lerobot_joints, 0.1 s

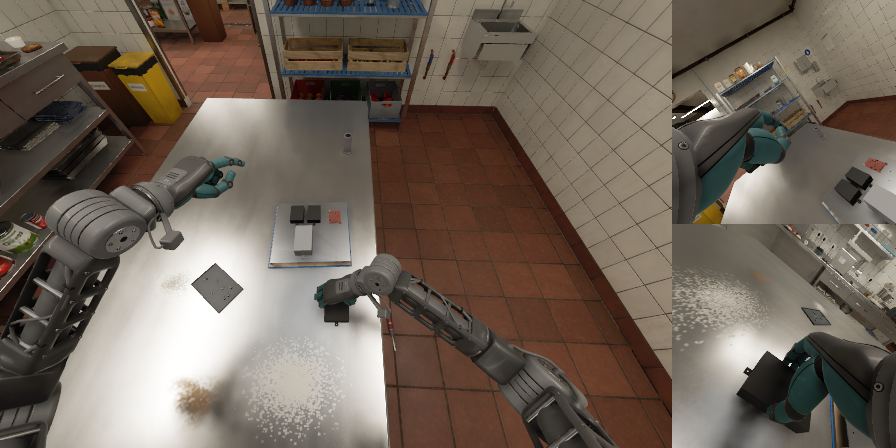R joints 29 29 -53 106 63 -70 -39, 401 -4 791, 0 0 -100, -3 100 0, 62, tips 15 10 124, 21 87 125, 4 87 125, -12 87 122. L joints 28 52 -12 125 47 -62 22, 569 241 1109, 47 -18 -87, -81 30 -50, 0, tips 33 -78 94, 29 -110 121, 6 -40 64, -10 -38 58. Torso joints 329. Base. Head 0 57. Camera 230 0 1480, 55 0 -84, 0 -100 0
{"right_j1.pos": 29.1, "right_j2.pos": 28.9, "right_j3.pos": -53.3, "right_j4.pos": 105.8, "right_j5.pos": 63.1, "right_j6.pos": -69.6, "right_j7.pos": -39.0, "right_grip.pos": 64, "right_thumb_x.pos": 15.4, "right_thumb_y.pos": 10.2, "right_thumb_z.pos": 124.3, "right_index_x.pos": 21.2, "right_index_y.pos": 87.0, "right_index_z.pos": 125.5, "right_middle_x.pos": 3.9, "right_middle_y.pos": 86.5, "right_middle_z.pos": 125.0, "right_ring_x.pos": -12.3, "right_ring_y.pos": 86.6, "right_ring_z.pos": 121.6, "left_j1.pos": 27.9, "left_j2.pos": 51.8, "left_j3.pos": -12.3, "left_j4.pos": 125.2, "left_j5.pos": 47.2, "left_j6.pos": -61.6, "left_j7.pos": 21.5, "left_grip.pos": 0, "left_thumb_x.pos": 32.7, "left_thumb_y.pos": -78.0, "left_thumb_z.pos": 94.3, "left_index_x.pos": 28.9, "left_index_y.pos": -109.7, "left_index_z.pos": 121.0, "left_middle_x.pos": 5.8, "left_middle_y.pos": -40.2, "left_middle_z.pos": 63.9, "left_ring_x.pos": -9.8, "left_ring_y.pos": -38.1, "left_ring_z.pos": 58.3, "t1.pos": 328.9, "forward.pos": 0.0, "left.pos": 0.0, "turn_left.pos": 0.0, "pan.pos": -0.1, "tilt.pos": 56.6}

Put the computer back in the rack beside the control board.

{"right_j1.pos": 30.2, "right_j2.pos": 29.0, "right_j3.pos": -52.7, "right_j4.pos": 107.3, "right_j5.pos": 63.7, "right_j6.pos": -71.3, "right_j7.pos": -37.5, "right_grip.pos": 48, "right_thumb_x.pos": 15.4, "right_thumb_y.pos": 22.8, "right_thumb_z.pos": 123.3, "right_index_x.pos": 21.0, "right_index_y.pos": 82.1, "right_index_z.pos": 125.6, "right_middle_x.pos": 4.4, "right_middle_y.pos": 80.7, "right_middle_z.pos": 124.2, "right_ring_x.pos": -11.7, "right_ring_y.pos": 85.6, "right_ring_z.pos": 121.6, "left_j1.pos": 28.0, "left_j2.pos": 51.8, "left_j3.pos": -12.4, "left_j4.pos": 125.1, "left_j5.pos": 47.2, "left_j6.pos": -61.6, "left_j7.pos": 21.5, "left_grip.pos": 0, "left_thumb_x.pos": 32.9, "left_thumb_y.pos": -78.0, "left_thumb_z.pos": 94.0, "left_index_x.pos": 29.2, "left_index_y.pos": -110.5, "left_index_z.pos": 121.2, "left_middle_x.pos": 5.8, "left_middle_y.pos": -40.2, "left_middle_z.pos": 63.8, "left_ring_x.pos": -9.9, "left_ring_y.pos": -38.1, "left_ring_z.pos": 58.2, "t1.pos": 329.0, "forward.pos": 0.0, "left.pos": -0.2, "turn_left.pos": 0.0, "pan.pos": 0.0, "tilt.pos": 56.6}
